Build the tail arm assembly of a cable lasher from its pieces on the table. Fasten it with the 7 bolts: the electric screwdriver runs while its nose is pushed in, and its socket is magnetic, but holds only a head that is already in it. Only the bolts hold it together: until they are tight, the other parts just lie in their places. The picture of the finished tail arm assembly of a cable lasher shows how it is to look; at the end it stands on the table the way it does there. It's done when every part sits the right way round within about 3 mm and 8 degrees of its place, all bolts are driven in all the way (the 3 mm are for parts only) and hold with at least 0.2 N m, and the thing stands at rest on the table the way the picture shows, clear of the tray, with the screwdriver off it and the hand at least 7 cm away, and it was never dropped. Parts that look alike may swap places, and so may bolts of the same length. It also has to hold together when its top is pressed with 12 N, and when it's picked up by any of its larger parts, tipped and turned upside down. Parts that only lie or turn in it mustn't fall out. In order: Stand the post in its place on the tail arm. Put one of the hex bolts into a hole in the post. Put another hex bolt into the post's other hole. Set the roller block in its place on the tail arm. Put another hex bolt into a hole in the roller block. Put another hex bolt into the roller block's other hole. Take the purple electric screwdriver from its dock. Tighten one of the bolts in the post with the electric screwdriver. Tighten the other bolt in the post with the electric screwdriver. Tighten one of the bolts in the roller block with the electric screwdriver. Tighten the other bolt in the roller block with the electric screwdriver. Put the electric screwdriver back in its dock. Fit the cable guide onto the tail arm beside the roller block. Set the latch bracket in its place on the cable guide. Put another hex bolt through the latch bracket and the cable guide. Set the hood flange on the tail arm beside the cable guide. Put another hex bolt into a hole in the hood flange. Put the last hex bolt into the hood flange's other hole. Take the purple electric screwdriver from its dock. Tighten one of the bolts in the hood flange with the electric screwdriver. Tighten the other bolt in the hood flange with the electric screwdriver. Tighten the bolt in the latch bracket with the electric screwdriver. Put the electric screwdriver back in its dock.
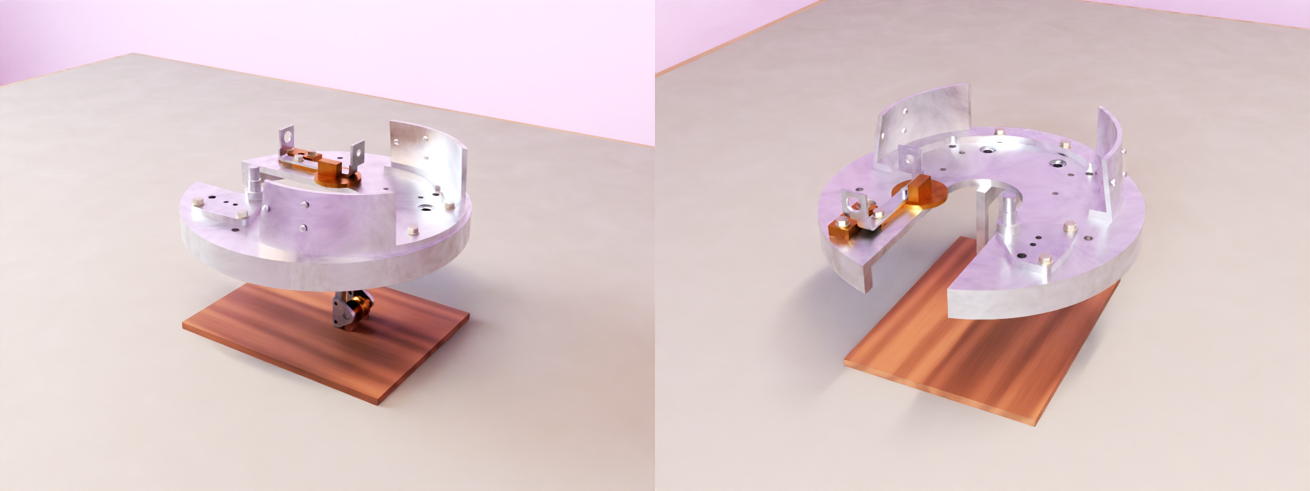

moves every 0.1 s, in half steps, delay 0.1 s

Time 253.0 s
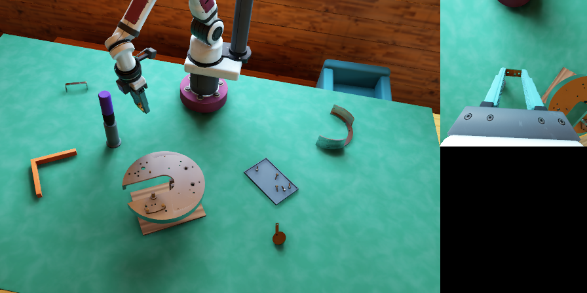C551 R457723468513598515572501430035

R496494456498462501500
R497494455498462501500
R498496452499462498500
R497496448499462498500
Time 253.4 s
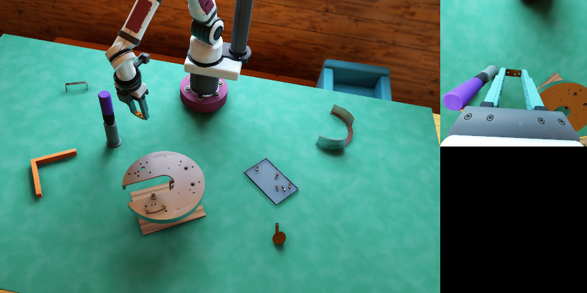C551 R457722457508598518590501456035

R495496445498464501500
R495498442498464501500
R496498439499462498500
R497498438499462498500
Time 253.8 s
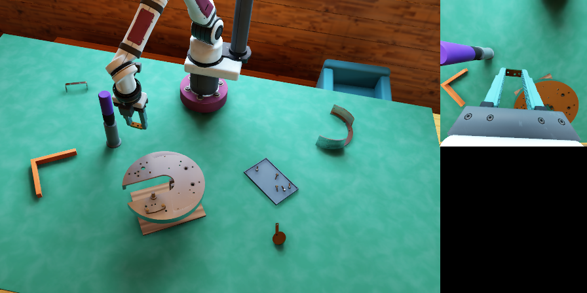C551 R457721445503598520599501483035

R498500435497462500500
R498504432497462500500
R498506428498462501500
R499510427498464501500
